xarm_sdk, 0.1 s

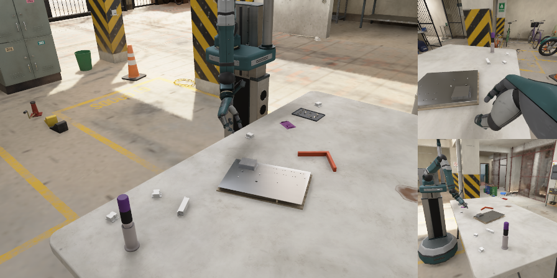R 456 383 124, -7 62 -78, 99 -7 -14, 20, tips 15 22 125, 15 71 126, 6 44 74. Base. Camera 1507 1257 815, -62 -62 -48, -69 73 -4
arm.set_servo_cartesian([455.9, 383.3, 123.8, -169.7, -37.6, 79.7])
arm.set_gripper_position(175)
arm.move_thumb(14.9, 22.5, 124.8)
arm.move_index(15.4, 70.7, 125.6)
arm.move_middle(6.1, 43.7, 74.0)
base.move(0.0, 0.0, 0.0)

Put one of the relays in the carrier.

arm.set_servo_cartesian([450.7, 390.4, 123.7, -169.7, -37.6, 80.7])
arm.set_gripper_position(173)
arm.move_index(15.3, 71.0, 125.8)
arm.move_middle(6.1, 43.7, 74.1)
base.move(-44.0, 1.2, -3.3)
